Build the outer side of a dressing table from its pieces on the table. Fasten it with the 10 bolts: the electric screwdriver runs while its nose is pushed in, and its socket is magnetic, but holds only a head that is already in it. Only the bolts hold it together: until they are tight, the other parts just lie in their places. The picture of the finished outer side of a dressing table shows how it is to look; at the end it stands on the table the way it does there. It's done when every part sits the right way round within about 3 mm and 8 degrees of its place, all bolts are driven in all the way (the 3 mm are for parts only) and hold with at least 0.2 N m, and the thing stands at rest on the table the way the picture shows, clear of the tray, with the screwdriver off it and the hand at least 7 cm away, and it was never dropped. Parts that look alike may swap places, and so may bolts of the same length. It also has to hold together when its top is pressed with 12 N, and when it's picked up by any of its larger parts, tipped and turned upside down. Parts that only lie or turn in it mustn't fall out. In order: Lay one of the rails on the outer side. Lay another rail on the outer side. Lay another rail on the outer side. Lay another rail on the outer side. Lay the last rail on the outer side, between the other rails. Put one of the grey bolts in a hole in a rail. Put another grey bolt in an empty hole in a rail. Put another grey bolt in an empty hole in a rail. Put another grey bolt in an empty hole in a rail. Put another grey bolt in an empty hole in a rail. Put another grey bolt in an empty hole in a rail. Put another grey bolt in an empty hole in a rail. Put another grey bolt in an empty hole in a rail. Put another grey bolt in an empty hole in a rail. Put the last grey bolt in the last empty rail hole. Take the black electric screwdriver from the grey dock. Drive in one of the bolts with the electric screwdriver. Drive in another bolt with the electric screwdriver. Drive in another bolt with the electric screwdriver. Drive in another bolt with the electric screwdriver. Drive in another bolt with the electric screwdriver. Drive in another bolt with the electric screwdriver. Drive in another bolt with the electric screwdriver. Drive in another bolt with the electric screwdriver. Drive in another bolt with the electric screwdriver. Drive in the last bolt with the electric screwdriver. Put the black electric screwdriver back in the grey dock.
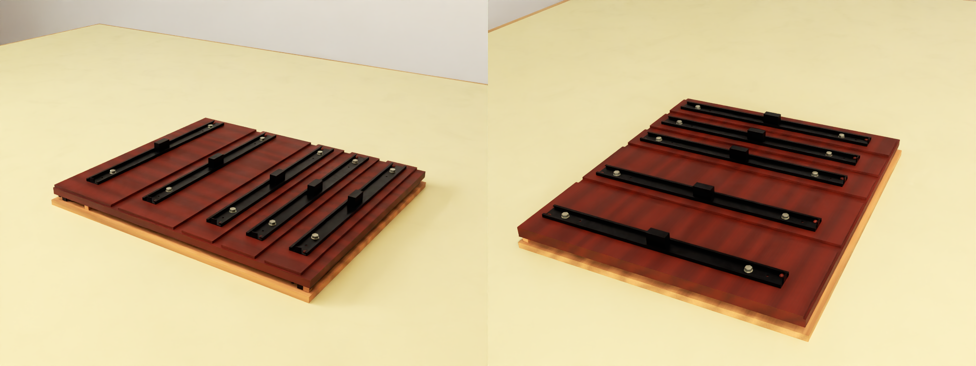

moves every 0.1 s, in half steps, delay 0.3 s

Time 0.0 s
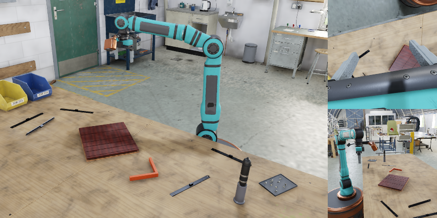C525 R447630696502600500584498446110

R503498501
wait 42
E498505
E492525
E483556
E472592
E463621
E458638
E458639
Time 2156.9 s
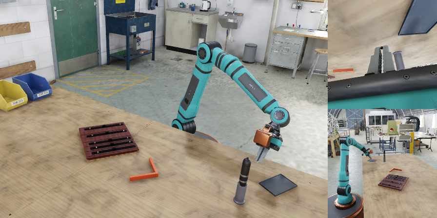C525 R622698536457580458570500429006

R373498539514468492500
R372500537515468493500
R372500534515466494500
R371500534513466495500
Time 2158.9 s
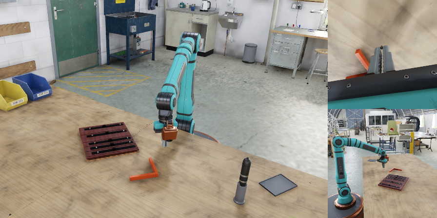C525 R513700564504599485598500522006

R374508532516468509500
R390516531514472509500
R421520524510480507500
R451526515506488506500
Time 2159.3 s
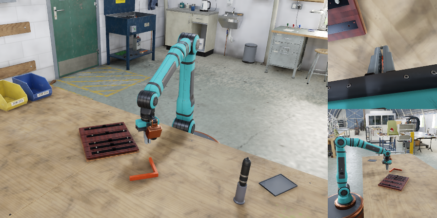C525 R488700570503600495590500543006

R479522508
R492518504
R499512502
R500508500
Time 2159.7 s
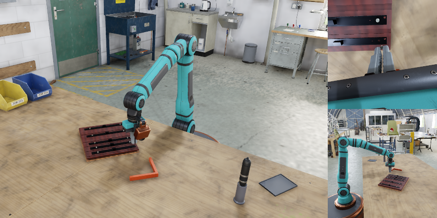C525 R473702574500600501584500554006

hold
hold
hold
hold
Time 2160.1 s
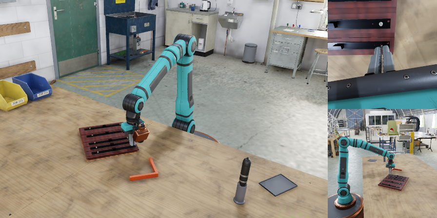C525 R471706575499600502583500555006

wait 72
R502500501502500501500
R502502501
R502504501504500501500
hold
R502502501
R502502501
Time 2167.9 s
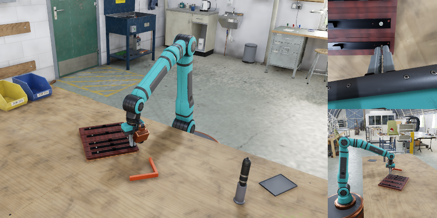C525 R471706575499600502583500555006

hold
hold
R501500503
hold
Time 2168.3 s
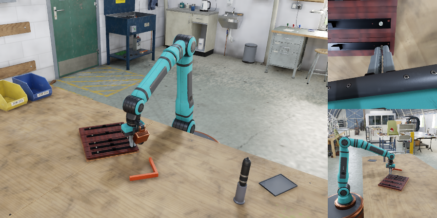C525 R471707574499600504583499555006

hold
hold
hold
hold
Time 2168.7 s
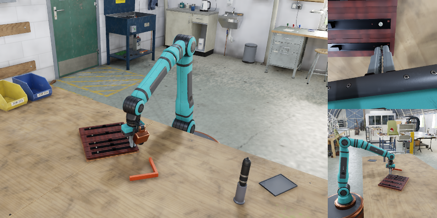C525 R471708575499600504583499555006

hold
hold
hold
hold
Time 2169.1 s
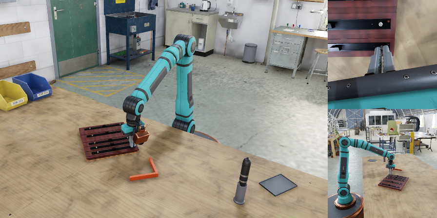C525 R471708575499600504583499555006

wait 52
R500498500
R500500500
R500502500
R500502500
R500502500
hold
R501500503499488502500
R502502504499474502500
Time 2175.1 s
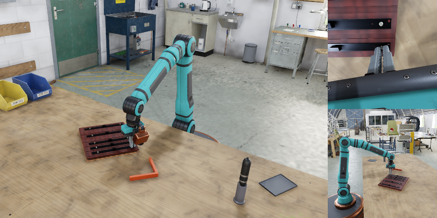C525 R471708574499600504583499555006

R504502505499446502500
R505500506500420500500
R505498507502410501500
R504498507501416502500
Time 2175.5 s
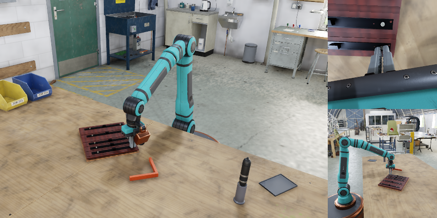C525 R471709575498600503578500563006

R502498506501424502500
R503498505502430499500
R502498506502430499500
R501498506502432501500
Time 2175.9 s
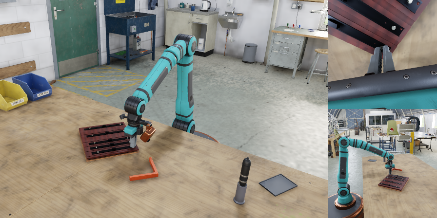C525 R472709575497600502544500590006

R499498506502432502500
R498498506502430502500
R498498504502422500500
R499498504500408502500
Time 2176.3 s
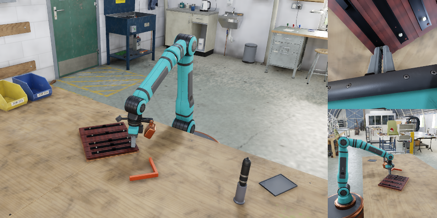C525 R472709576496600501499499600006

R499500504499412502500
R500500504501428503500
R501500503502464501500
R503502500502500501500
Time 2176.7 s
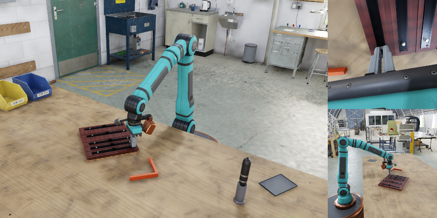C525 R472709577497600499452499588006

R504502498500540500500
R504502498498570499500
R504502495497594498500
R503502495498610496500
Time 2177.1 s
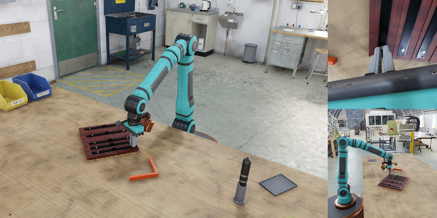C525 R472709577496600499436498577006

R502502494499618497500
R501502494499622498500
R500502494498624498500
R499502494496624498500
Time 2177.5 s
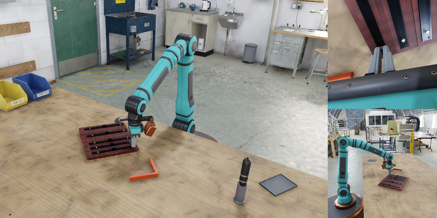C525 R472709576496600501485499599006

R498502494498624499500
R495502496497624499500
R495502496496624498500
R496502499496624499500
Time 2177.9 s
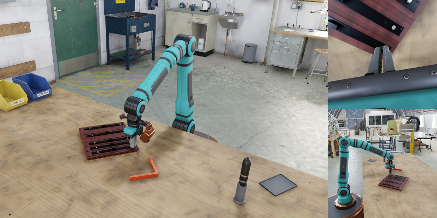C525 R472709575497600503553499585006

R496502500497624498500
R494502500498624499500
R494502501498624498500
R494502502498624500500
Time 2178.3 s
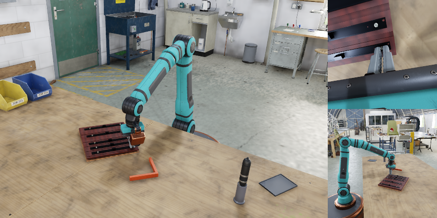C525 R471709574500600504596499529006

R494502503498624500500
R496502506500624500500
R497502506499624498500
R496502508499624498500
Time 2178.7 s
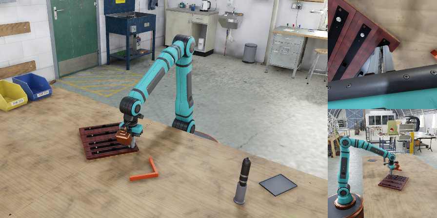C525 R470709574502600503591499459006

R498500506498624499500
R499500506501624498500
R502500507501624498500
R503500507500624498500
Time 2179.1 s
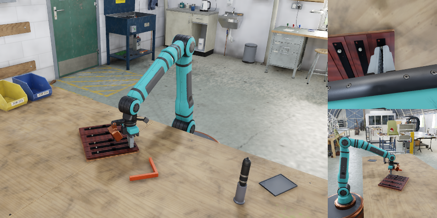C525 R469709575503600500542499409006

R504500508498624500500
R506500509498624498500
R507500508499624498500
R509502506500622496500
